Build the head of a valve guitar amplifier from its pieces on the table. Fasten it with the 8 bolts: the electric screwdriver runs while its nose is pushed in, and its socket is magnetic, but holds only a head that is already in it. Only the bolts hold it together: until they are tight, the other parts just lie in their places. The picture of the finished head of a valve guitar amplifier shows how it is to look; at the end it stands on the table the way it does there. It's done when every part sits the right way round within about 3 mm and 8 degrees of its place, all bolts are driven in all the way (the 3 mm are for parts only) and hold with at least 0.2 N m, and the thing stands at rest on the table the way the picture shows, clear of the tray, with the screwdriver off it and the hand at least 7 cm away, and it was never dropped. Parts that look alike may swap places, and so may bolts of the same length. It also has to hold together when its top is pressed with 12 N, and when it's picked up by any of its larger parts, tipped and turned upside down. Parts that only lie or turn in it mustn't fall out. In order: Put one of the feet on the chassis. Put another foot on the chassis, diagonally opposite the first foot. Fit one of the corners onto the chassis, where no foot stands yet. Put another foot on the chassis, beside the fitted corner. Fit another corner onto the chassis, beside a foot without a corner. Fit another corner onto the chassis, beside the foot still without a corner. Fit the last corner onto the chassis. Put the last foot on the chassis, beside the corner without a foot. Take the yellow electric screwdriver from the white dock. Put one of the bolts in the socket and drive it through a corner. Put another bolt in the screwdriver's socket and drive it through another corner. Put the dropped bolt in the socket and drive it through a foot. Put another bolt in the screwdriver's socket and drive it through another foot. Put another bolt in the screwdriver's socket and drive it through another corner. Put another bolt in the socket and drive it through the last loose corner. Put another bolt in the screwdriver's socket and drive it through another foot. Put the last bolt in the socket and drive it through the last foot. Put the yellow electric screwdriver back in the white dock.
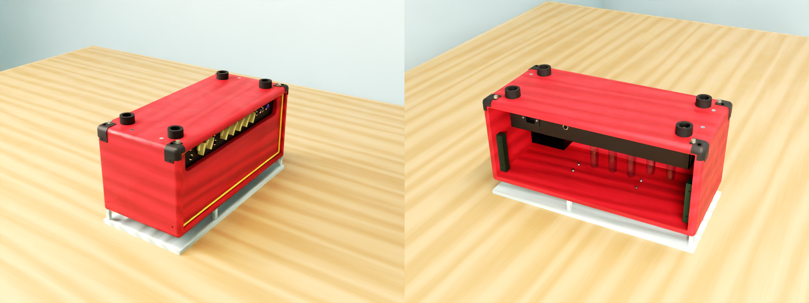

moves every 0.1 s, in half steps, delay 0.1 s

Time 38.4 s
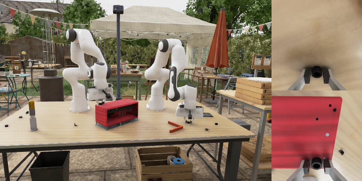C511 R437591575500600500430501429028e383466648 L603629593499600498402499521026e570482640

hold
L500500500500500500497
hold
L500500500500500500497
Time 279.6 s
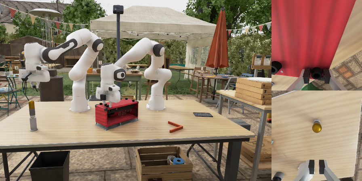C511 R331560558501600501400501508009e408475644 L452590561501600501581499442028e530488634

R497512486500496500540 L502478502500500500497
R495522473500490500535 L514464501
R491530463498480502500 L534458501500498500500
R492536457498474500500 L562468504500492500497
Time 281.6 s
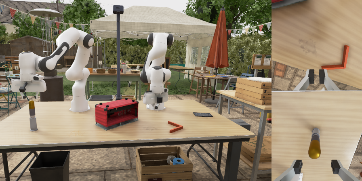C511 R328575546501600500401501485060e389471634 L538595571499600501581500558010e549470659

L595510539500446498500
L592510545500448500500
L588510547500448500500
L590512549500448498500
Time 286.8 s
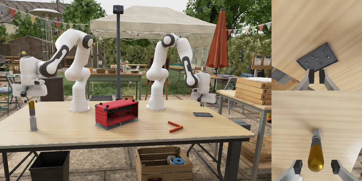C511 R329583546501600500401501485060e388472631 L642607635499600500420499560010e575470670

R502526500
R502520500
R500516500
R498512500
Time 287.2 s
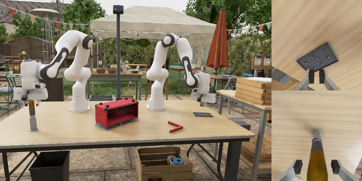C511 R330588546501600500401501485060e388474627 L642607635499600500420499560010e575470670

R500508500
R498504500
R500502498
hold
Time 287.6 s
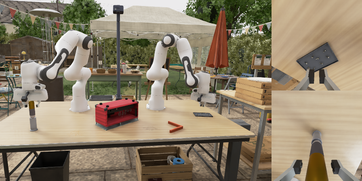C511 R330590546501600500401501485060e388475626 L642607635499600500420499560010e575470670

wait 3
R500502500500498500460
R500502500500498500460
R502502500500500500460
R502502500500500500460
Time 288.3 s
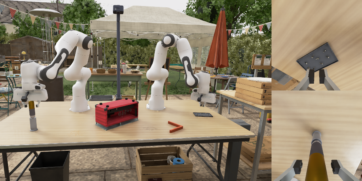C511 R330590546501600500401501484057e388475626 L642607635499600500420499560010e575470670

R502502500500500500460
R500502502500500500490
R500502502500500500490
R500502500500500500490
hold
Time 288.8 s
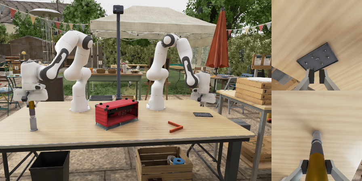C511 R330590546501600500401501485034e388475626 L642607635499600500420499560010e575470670

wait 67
L502502502500496500500
L505506509500488500500
L509510513502478500500
L511512515502466502500
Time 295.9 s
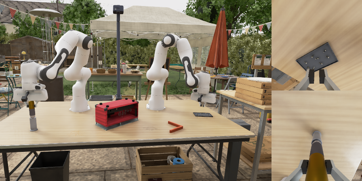C511 R330590546501600500401501485034e388475626 L642608636499600500418499557010e575470670

L509514515502454502500
L506514517502444500500
L507514515502440500500
L508516517504438502500
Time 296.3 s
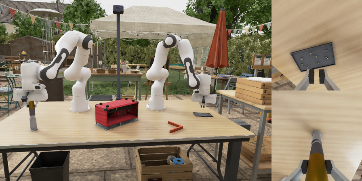C511 R330590546501600500401501485034e388475626 L645611639498600500404498527010e578472668

L508516517504438502500
L508514517504438500500
L508514517504438498500
L508516517504438498500
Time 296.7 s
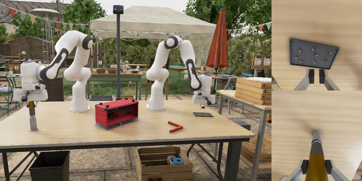C511 R330590546501600500401501485034e388475626 L647614643496600501402496479010e580474664

L506516517504442500500
L507514515504446500500
L507516511504456500500
L505520511504466500500
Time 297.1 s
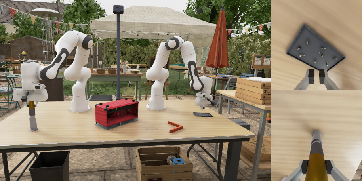C511 R330590546501600500401501485034e388475626 L648617646495600502421498439010e582476661

L503520510502478500500
L502516504
L502512500
L500508498
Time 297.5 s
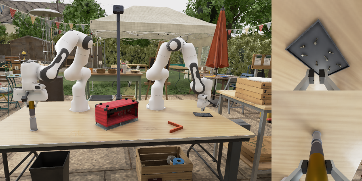C511 R330590546501600500401501485034e388475626 L649621648495600503433499425010e585478658

L500504500
hold
hold
hold
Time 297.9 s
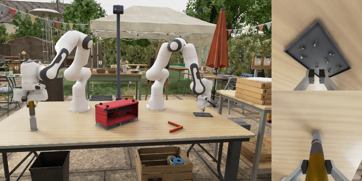C511 R330590546501600500401501485034e388475626 L649622648495600503433499426010e586479657

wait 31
L500504500
L498512500
L498518502
L500518500500500498500
L500516500
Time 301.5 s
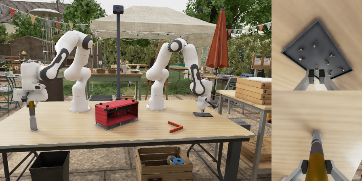C511 R330590546501600500401501485034e388475626 L649625648495600503433499426010e587480656

L500514500
L502510500
hold
hold
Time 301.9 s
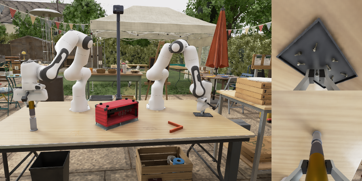C511 R330590546501600500401501485034e388475626 L649628648496600503433499426010e589482655

hold
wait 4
L498502500
hold
L500504500
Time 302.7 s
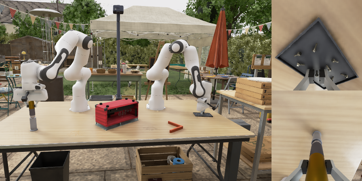C511 R330590546501600500401501485034e388475626 L649628648496600503433499426010e590482655

hold
L500502498
hold
L500502500
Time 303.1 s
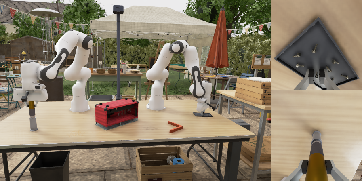C511 R330590546501600500401501485034e388475626 L649628648496600503433499426010e590483654

hold
L500504500
L502504500
R500500500 L500500500
hold
L500500500
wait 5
L502502500
L502502500500500500497
hold
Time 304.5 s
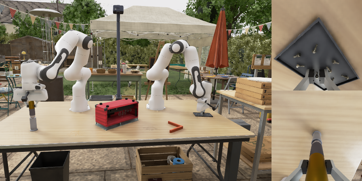C511 R330590546501600500401501485034e388475626 L649629648496600503433499426010e590483654

hold
L500504500500500500497
hold
hold
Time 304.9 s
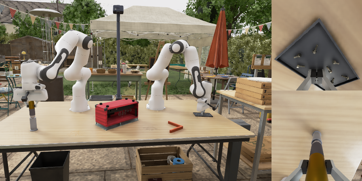C511 R330590546501600500401501485034e388475626 L650629648496600503433499426002e590483654

hold
hold
L500504500500500500508
hold
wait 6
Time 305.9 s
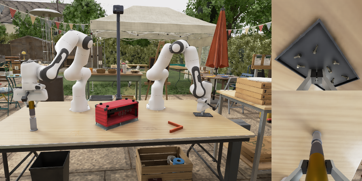C511 R330590546501600500401501485034e388475626 L650629648496600503433499426002e590483654

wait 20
R500496500 L498498500
R500482500 L498488500
R500464500 L496472496
R498442498 L491454489500498502500
R498424498 L476444476499496506500
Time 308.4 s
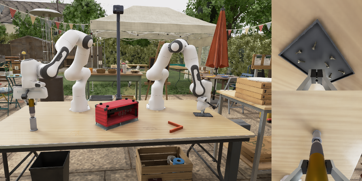C511 R330585546500600499401500485034e388473629 L649624647496600503433499426002e588481656

R498406500e514486546 L458448456497490512500
R502398500 L439456440494484518500
R510394501502496500500e547502533 L428466433492478525500
R516396504502494500500 L422470428489472533500
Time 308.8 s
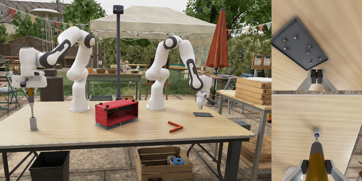C511 R330565546501600499401501484034e391470638 L639614638486599498441490420002e578474662

R522394504500490500500e547508529 L418472430488468539500
R524396506500484500500 L418472430490468543500
R527398507502478500500e532506525 L418474432492468545500
R536404505502474500500 L418472436494468546500
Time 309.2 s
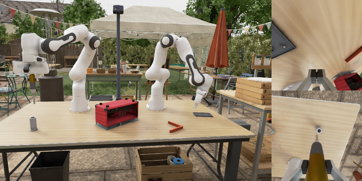C511 R335543547501600499403500475034e400471645 L622608623461591485467471410002e573471665

R550412505502468500500 L417468444496470546500
R566422506500464500500e527506533 L414466452498472546500
R584438508500458500500 L407466459499472548500
R598456509502454500500e530510539 L403464467499474550500
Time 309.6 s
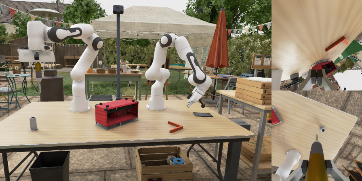C511 R346526548501600499412500452034e406472651 L604602612439574471499463407002e571470666

R602474508502452500500 L404464477501476550500
R604484506500452500500e522510540 L403466483503480553500
R606492504500452500500 L399464482505482553500
R608496504502452500500e513508535 L399462484505484553500
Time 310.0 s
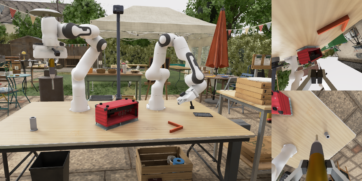C511 R368521550500600500435500424034e411475660 L583595607422549461528471408002e570469667

R608500504502452498500 L398462490505486553500
R608500504500452498500e503504528 L398464492507488551500
R606498506500452500500 L400466491508490545500
R606496508500452500500e500502524 L405468489505494537500
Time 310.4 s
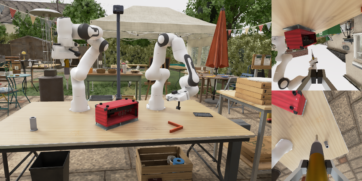C511 R391521551500600501467501406034e413476668 L561587604414521454545489411002e568469667

R606500508500452498500 L413470486504496526500
R606500504500452498500e491496509 L425474483502498518500
R602498502500452500500 L444486481
R600494502500452500500e486492495 L460498482
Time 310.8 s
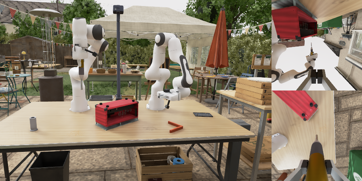C511 R414521552500600501503501400034e412475672 L543581601412507452548499412002e563468667

R602494504500452498500 L475502488
R604496508502452498500e487492487 L485502493
R601500512502452498500 L492502497
R601502518500454498500e491494487 L496502498
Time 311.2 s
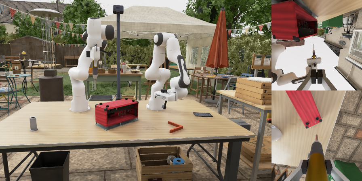C511 R436521554499600502539502408034e409473670 L538581598412507452548499412002e561468666

R600500526500454498500
R601500534500452498500e494496495
R593500539500452498500
R592500543500452498500
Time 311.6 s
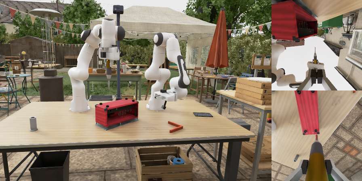C511 R457521560499600502569502427034e407472667 L538582598412507452548499412002e561468666

R592502543500454498500e497498490
R592504545500452498500
R590502547500452500500
R588496547500454498500e515508489
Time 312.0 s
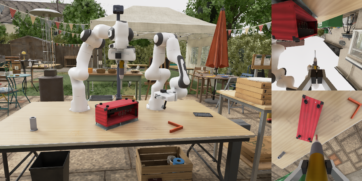C511 R477522569499600502590502457034e406472665 L538582598412507452548499412002e561468666

R594496549502454498500 L500500500500500502500
R598496550502454498500
R596496551500456498500
R596496551500460498500
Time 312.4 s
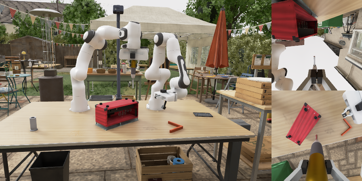C511 R497522580499600502600502491034e412475663 L538582598412506452548500412002e562468665

R594498547500464498500
R594504545502470498500
R594508543502476498500
R591514539500480500500
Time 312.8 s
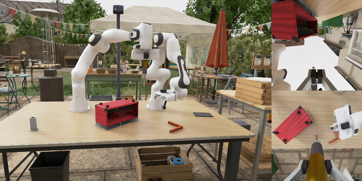C511 R518522591499600503599501517034e423482662 L538582598412506452548500412002e562468665

R584522530500486500500
R570528523500492498500
R551532513502496498500
R533528509
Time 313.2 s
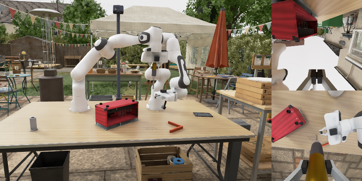C511 R534527597499600502596501527034e434493657 L538582598412506452548500412002e562468665

R514524501
R504514500
R500506500
R500500500498500500500
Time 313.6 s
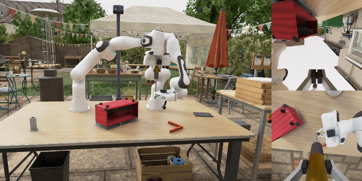C511 R538532598499600503596500527034e437497656 L538582598412506452548500412002e562468665

hold
hold
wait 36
R500500500
R500510498
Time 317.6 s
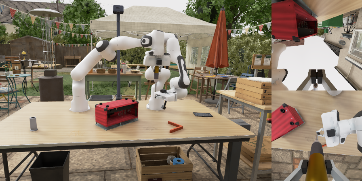C511 R537532598499600502596500527034e437497657 L538582598412506452548500412002e562468665

R502522496
R502524496
R502518500
R500512500 L500498500
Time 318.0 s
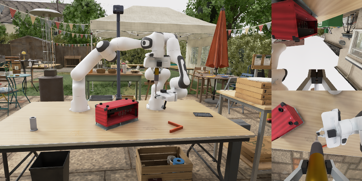C511 R538536597499600502596500527034e437497657 L538582598412506452548500412002e562468665

R500510500
R498510498
R500510500
R498510500
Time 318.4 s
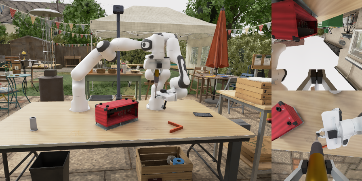C511 R538539597499600502596500527034e437497659 L538582598412506452548500412002e562468665

R498514500
R498512502 L500498500500500500508
hold
L500496500
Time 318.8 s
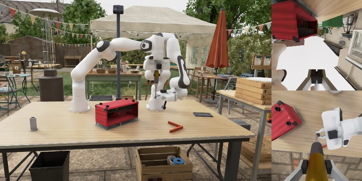C511 R538540597500600503596500527034e437497659 L538582598412507452548500412003e562468665

R500508500
hold
hold
R502508502
